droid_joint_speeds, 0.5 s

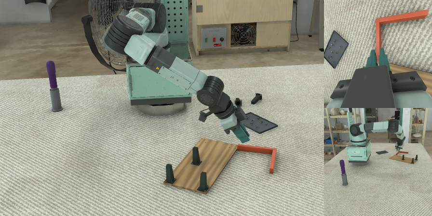R joints 17 81 59 100 -59 31 -18, 418 274 63, -13 53 -84, 96 -15 -25, 11. Camera 1819 -7 840, -91 0 -42, 3 100 -4

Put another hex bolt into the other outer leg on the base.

[-1.11, -0.78, -1.17, 0.52, 0.19, -1.31, 1.08, 0.89]
